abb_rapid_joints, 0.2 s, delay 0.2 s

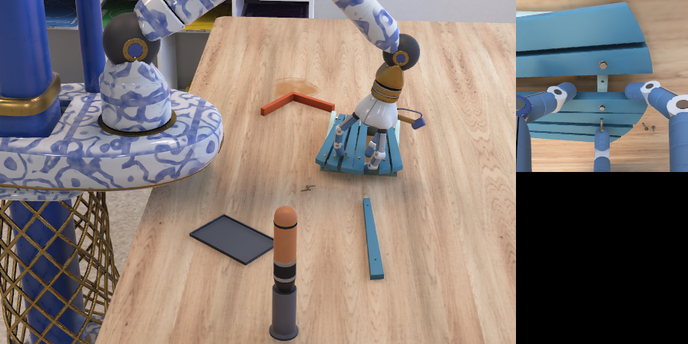R joints -19 54 -17 85 20 60 119, 522 81 41, -27 3 -96, -55 -83 13, 62, tips 0 -39 147, 33 17 146, -35 20 147. Torso joints 521. Base. Camera 415 -1570 903, -6 87 -48, 100 7 0
MoveAbsJ [-19.5,54.0,-17.4,84.8,20.1,60.1,118.9], vmax, fine, tool0;
g_MoveTo 61.7;
Set_thumb [0.0,-39.1,146.5];
Set_index [32.6,17.4,146.5];
Set_middle [-35.0,20.4,146.8];
Set_torso [520.5];
Set_base [0.0,0.0,0.0];

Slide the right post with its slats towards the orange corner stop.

MoveAbsJ [-19.4,54.0,-17.4,84.8,20.1,60.2,118.9], vmax, fine, tool0;
g_MoveTo 60.0;
Set_index [32.0,18.8,146.5];
Set_middle [-32.9,19.2,146.3];
